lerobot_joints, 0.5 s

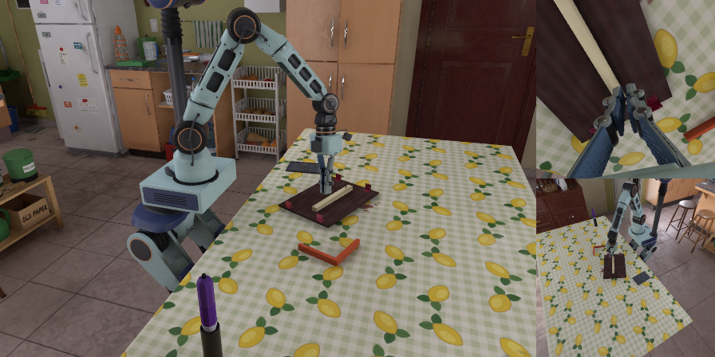R joints -24 24 4 116 -20 43 -12, 432 149 87, 8 -18 -98, 81 -56 17, 5. Torso joints 279. Base. Camera 677 -1083 726, -31 85 -43, 94 33 -3
{"j1.pos": -24.0, "j2.pos": 24.3, "j3.pos": 4.4, "j4.pos": 115.7, "j5.pos": -19.7, "j6.pos": 42.7, "j7.pos": -11.9, "grip.pos": 4, "t1.pos": 278.9, "forward.pos": 0.0, "left.pos": 0.0, "turn_left.pos": 0.0}

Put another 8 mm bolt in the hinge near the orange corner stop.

{"j1.pos": -11.1, "j2.pos": 32.5, "j3.pos": 6.5, "j4.pos": 110.5, "j5.pos": -17.5, "j6.pos": 45.9, "j7.pos": -35.6, "grip.pos": 0, "t1.pos": 278.9, "forward.pos": 0.1, "left.pos": 0.1, "turn_left.pos": 0.0}
